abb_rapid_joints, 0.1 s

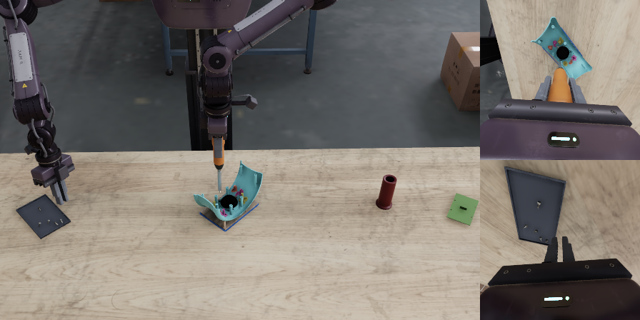R joints 53 68 -97 82 -33 -4 41, 447 -412 46, 22 11 -97, -84 52 -14, 9. L joints 103 15 -122 100 -59 7 83, 440 44 227, 0 -1 -100, 100 0 0, 35. Torso joints 856. Base. Camera 1567 87 1176, -75 1 -66, 1 100 0
T_ROB_R: MoveAbsJ [53.3,67.7,-96.6,81.7,-33.4,-4.2,41.5], vmax, fine, tool0;
T_ROB_R: g_MoveTo 8.8;
T_ROB_L: MoveAbsJ [102.7,15.2,-122.0,100.1,-59.4,7.0,83.3], vmax, fine, tool0;
T_ROB_L: g_MoveTo 34.6;
Set_torso [856.2];
Set_base [0.0,0.0,0.0];

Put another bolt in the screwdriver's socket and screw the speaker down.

T_ROB_R: MoveAbsJ [54.5,62.2,-93.6,70.2,-45.0,-2.6,54.8], vmax, fine, tool0;
T_ROB_R: g_MoveTo 9.4;
T_ROB_L: MoveAbsJ [102.8,15.3,-121.9,100.2,-59.4,7.0,83.3], vmax, fine, tool0;
T_ROB_L: g_MoveTo 0.0;
